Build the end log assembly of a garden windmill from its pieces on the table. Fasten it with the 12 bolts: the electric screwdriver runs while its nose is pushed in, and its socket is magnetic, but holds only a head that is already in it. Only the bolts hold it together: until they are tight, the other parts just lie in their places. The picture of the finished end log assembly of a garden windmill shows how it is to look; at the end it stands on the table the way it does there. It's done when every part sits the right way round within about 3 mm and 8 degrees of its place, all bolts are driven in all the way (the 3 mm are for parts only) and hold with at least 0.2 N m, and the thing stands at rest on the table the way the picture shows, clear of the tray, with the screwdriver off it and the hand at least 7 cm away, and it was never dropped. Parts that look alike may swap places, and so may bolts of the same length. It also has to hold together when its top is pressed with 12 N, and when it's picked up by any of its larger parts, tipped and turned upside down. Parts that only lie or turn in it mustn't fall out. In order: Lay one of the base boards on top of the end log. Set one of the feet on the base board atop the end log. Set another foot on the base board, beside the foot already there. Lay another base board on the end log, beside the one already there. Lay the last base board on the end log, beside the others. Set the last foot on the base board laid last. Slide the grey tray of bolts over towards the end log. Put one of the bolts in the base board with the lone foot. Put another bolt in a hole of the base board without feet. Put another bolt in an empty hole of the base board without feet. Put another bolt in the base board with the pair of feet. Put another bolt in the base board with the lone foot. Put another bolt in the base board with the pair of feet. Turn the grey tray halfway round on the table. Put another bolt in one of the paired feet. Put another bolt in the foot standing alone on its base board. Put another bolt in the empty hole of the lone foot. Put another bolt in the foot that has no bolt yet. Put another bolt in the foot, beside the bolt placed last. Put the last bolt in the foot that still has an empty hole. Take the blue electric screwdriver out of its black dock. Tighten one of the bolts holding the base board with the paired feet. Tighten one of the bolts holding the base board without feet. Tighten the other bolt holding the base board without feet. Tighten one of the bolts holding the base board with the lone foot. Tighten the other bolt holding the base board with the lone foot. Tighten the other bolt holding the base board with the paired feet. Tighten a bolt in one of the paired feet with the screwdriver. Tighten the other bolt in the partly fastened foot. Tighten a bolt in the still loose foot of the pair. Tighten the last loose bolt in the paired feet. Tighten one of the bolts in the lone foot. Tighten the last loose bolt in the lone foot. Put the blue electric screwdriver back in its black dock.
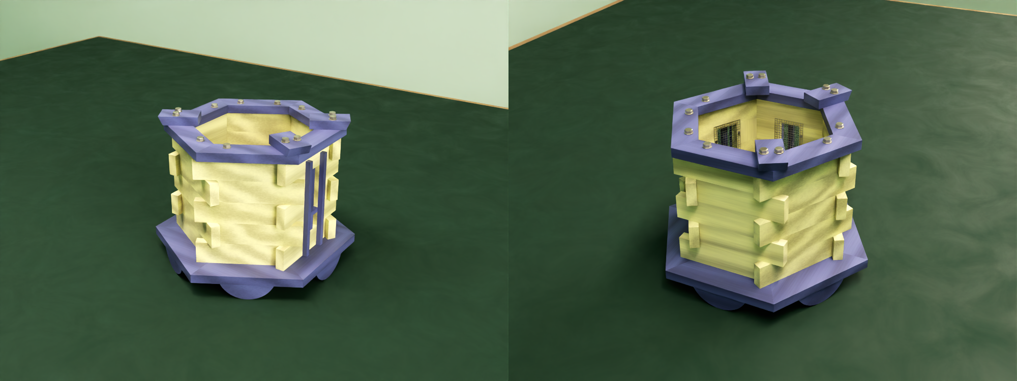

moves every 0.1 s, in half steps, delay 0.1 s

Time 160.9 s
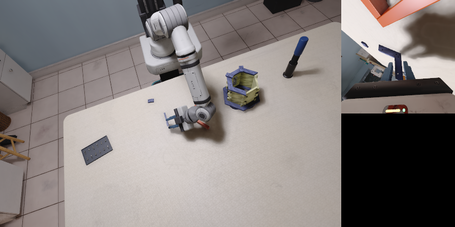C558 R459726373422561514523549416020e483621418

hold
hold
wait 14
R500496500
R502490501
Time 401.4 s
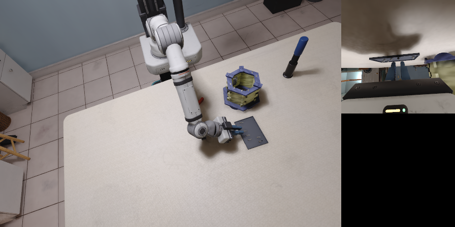C558 R544730353583554515482499598013e477632409

R512506504500498500500
R520508506
R522510505500498500500
R520512506500498500500
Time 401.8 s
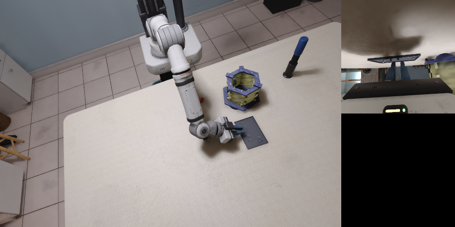C558 R547731354583554516481499598013e479634409

R513514505500498500500
R508510502
R504506502
hold
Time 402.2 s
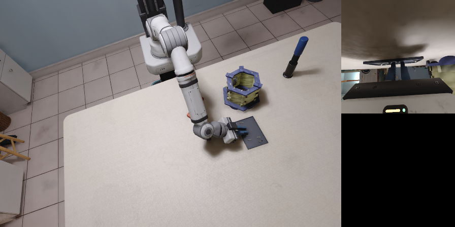C558 R549733354582554517480499598013e481636408

hold
R500502500500500500487
hold
hold
hold
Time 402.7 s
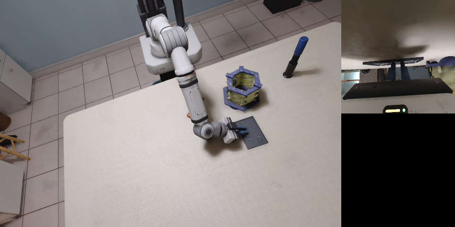C558 R549733354583554517480499598007e481636408

hold
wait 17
R500496500499500502500
R499492502
R498478508498502508500
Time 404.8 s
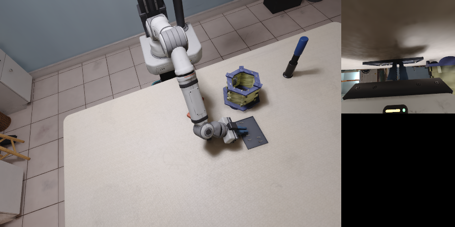C558 R549733354582554517480499598006e481635409

R496464516499502515500
R494446529498502526500
R494436537498504535500
R492424546498506544500
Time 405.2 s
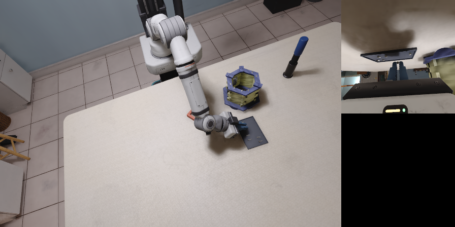C558 R548724359574566515482498598006e481620418

R489418553497506550500
R485414555498506553500
R485414555498508553500
R484418557498508553500
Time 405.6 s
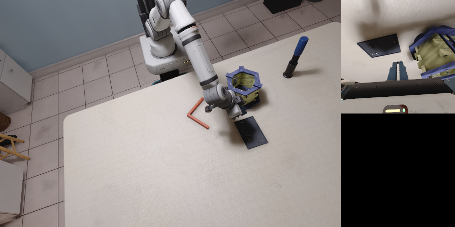C558 R545706370547588510489495599006e483602437

R483424559497506555500
R482438565497506555500
R482456574497508555500
R481478585497508555500
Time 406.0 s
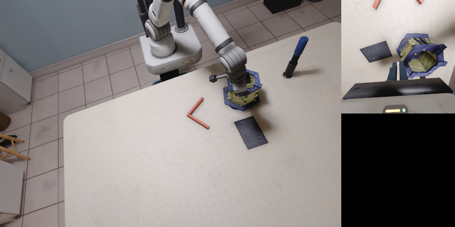C558 R542691384511599506496495600006e486594452

R483496595497508555500
R484512593497508550500
R485520587498506544500
R488524568500504536500
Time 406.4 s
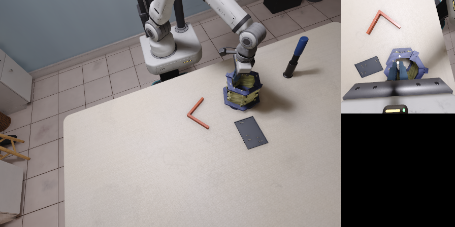C558 R538691403475597503504498600006e493594460

R490520549501504525500
R494516529502502514500
R498512512501502507500
hold
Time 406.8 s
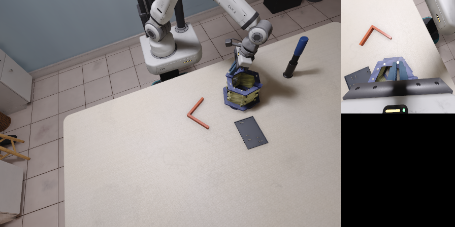C558 R537694412459591503506499600006e497595461

R500502500500500500500
hold
hold
hold
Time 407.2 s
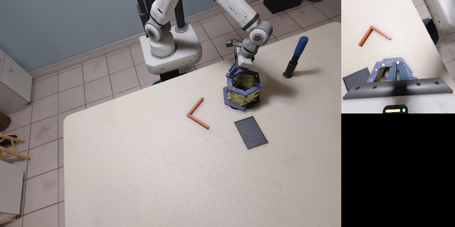C558 R537695412459591504507499600006e497595460

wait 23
R499500502
R499504502
R497510501
R498510499
R498508499
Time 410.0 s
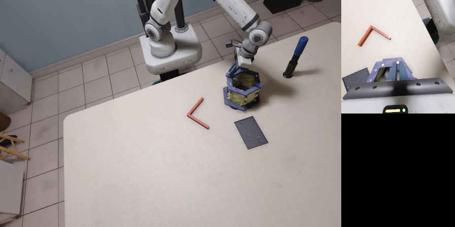C558 R536696412459591504507499600006e497596460

R500506500
hold
R500502500
R502502501
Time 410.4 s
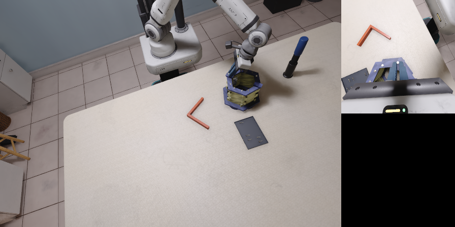C558 R536697412459591504507499600006e498596460

hold
hold
hold
R500504500
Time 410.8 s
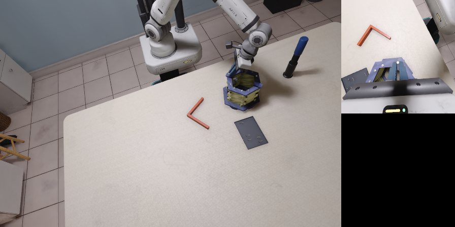C558 R537697412459591503507499600006e498596460

hold
hold
hold
hold
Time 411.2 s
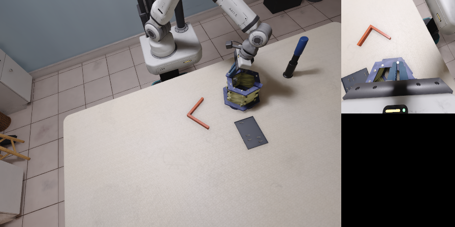C558 R537697412459591504507499600006e498596460

hold
hold
hold
hold
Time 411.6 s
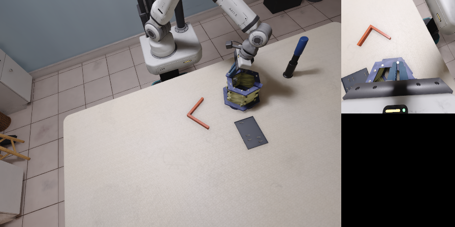C558 R537697412459591504507499600006e498596460

hold
hold
hold
R500502500
R499498502
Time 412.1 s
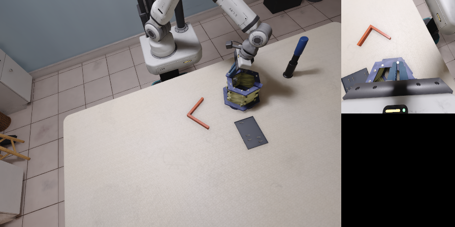C558 R537697412459591504507499600006e498596460

hold
hold
R500500500
R498502499
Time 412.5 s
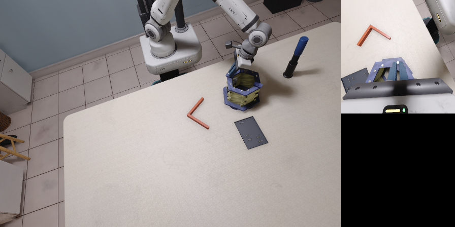C558 R536697413459591504507499600006e498596460

R500502500
hold
hold
R503502499
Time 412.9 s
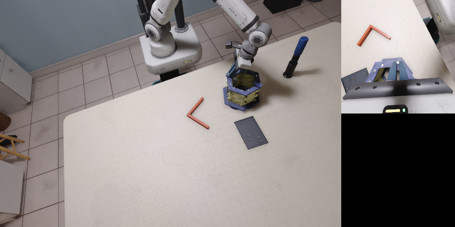C558 R536697412459591504507499600006e498596460

hold
hold
hold
R497500501
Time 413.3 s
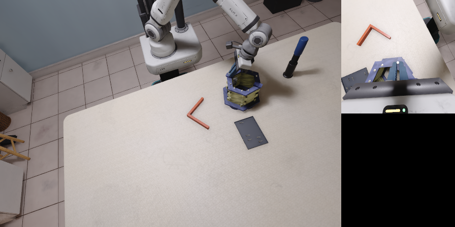C558 R537698412459591504507499600006e498596460

hold
R500500500
hold
hold
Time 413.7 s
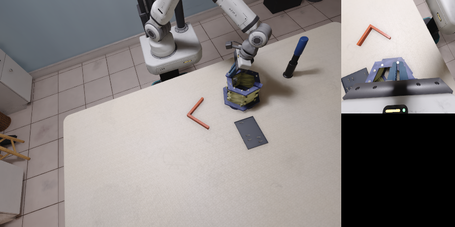C558 R537698412459591504507499600006e498596460

hold
hold
hold
hold
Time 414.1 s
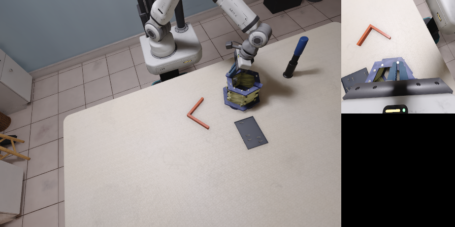C558 R537698412459591504507499600006e498596460

R500502500
R499504502
R497504501
R500502500502500501514
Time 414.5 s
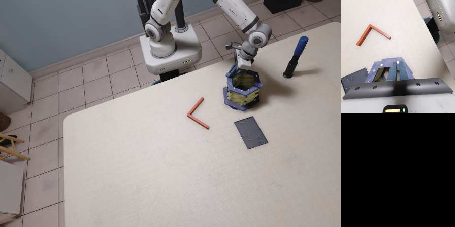C558 R536698413459591504507499600006e498596460

R500500500502500501506
R500500500500500500500
hold
hold
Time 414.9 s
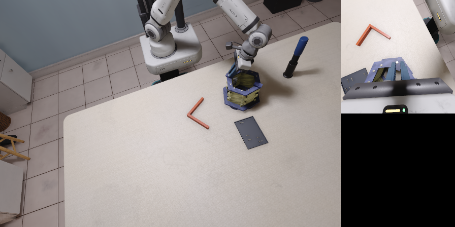C558 R537698412459591504507499600012e498596460

hold
hold
hold
hold
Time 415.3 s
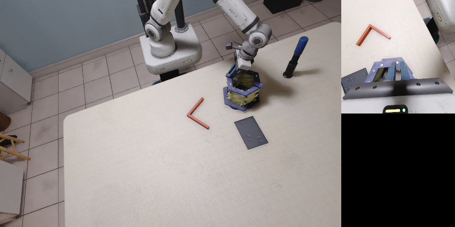C558 R537698412459591504507499600012e498596460

hold
hold
hold
hold
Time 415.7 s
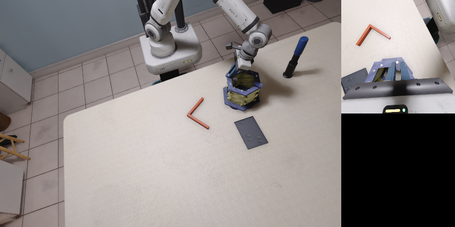C558 R537698412459591504507499600012e498596460

hold
hold
hold
hold
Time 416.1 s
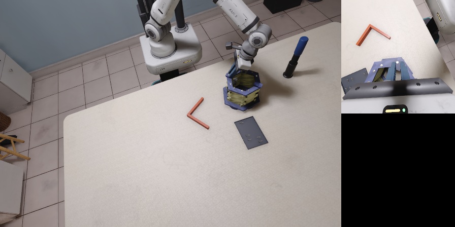C558 R537698412459591504507499600012e498596460

hold
hold
hold
hold
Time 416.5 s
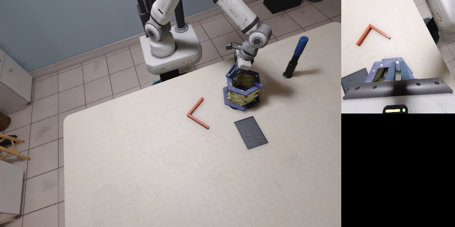C558 R537698412459591504507499600012e498596460

hold
hold
hold
hold
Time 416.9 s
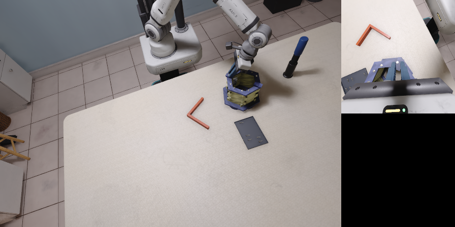C558 R537698412459591504507499600012e498596460

hold
hold
hold
hold
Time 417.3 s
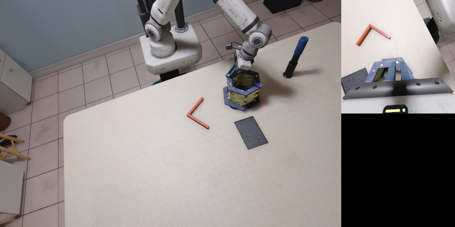C558 R537698412459591504507499600012e498596460

hold
hold
hold
R500498500
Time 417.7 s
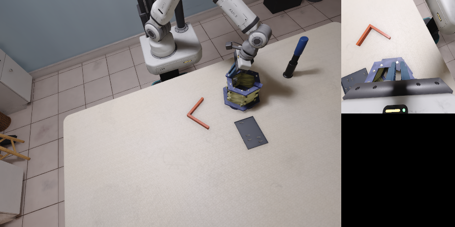C558 R537698412459591504507499600012e498596460

R500492500
R500486496499500497500
R502482488501498494500
R502480470501498485500
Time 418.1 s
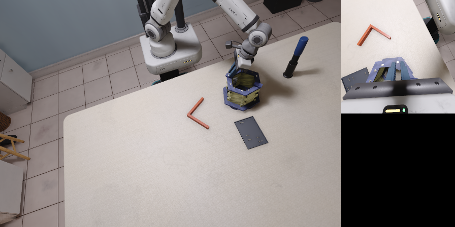C558 R537696411461592504506498600012e497596460

R504482448501498476500
R508486428502496465500
R512494412504492457500
R511500400503492450500
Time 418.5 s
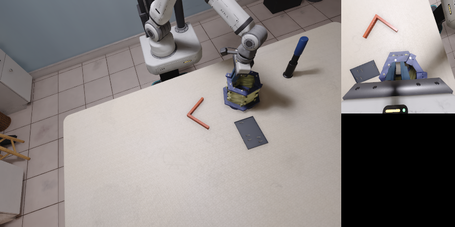C558 R538693397484599505502495600012e490594455

R511504395502492447500
R511516400502492447500
R513530405503492445500
R513546414503492445500
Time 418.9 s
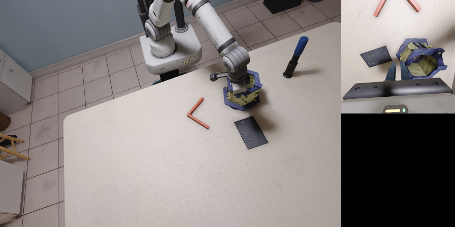C558 R541697375522597508493493600012e484599443

R513560423502494447500
R512572432502494447500
R510580438503492445500
R508582441505492446500
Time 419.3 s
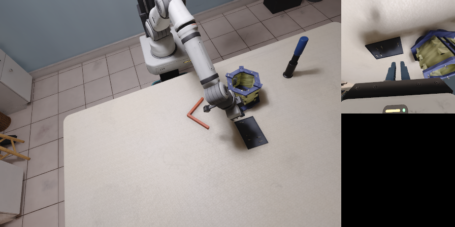C558 R543712360556582512485495599012e481612425

R511578445503494450500
R510566454502494456500
R507552465502496465500
R503536477502498474500
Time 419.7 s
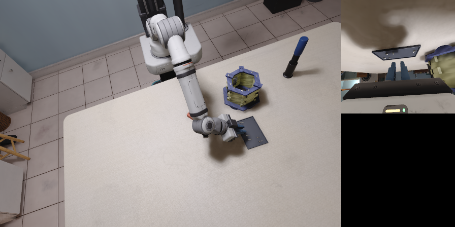C558 R545726349578560517480498598012e478632410

R500522487501498485500
R500510496499498493500
hold
hold
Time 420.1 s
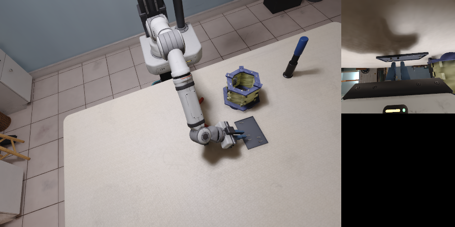C558 R545729347582554518478500598012e478637407

hold
R500500500
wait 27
R504500502
R507502504
R515508506500498500500
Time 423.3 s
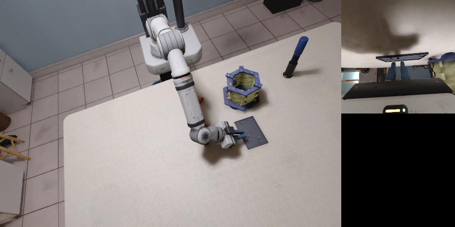C558 R546730348582554518478500598012e478637407

R520510506
R522512505500498500500
R518512505500498500500
R510512503
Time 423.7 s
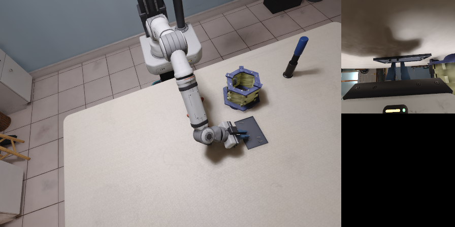C558 R550732349582554519477500597012e481640407

R504508502
R502504501
hold
hold
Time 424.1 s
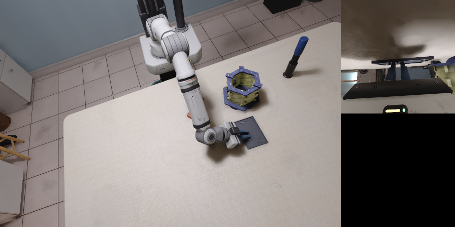C558 R551733349582554520477500597012e481641406

R500500500500498500488
hold
R500500500500500500500
hold
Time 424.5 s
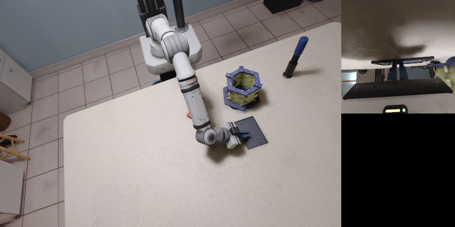C558 R551733349582554520476499597006e481641406

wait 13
R500498500
R500492500
R502482505501502507500
R504468513501504516500
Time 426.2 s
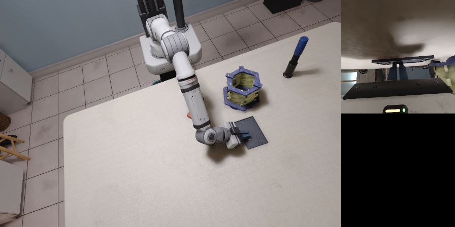C558 R551732349581556520477499597006e481639407

R509452522501508528500
R512438529503510538500
R515430537502512548500
R516424544503514555500
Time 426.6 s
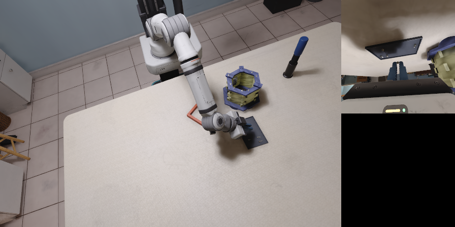C558 R553720355565575516485492599006e485623418

R517418549503514560500
R515416550502516562500
R515424553502516562500
R517434558504516563500
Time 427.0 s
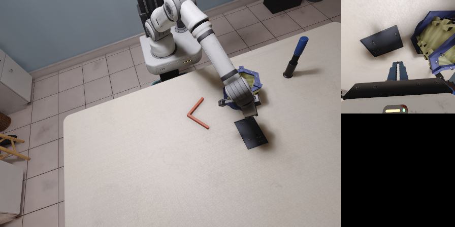C558 R556702367529595512502487599006e493610433

R522448566504516563500
R527462575504516563500
R529478578503516560500
R529496575503514555500
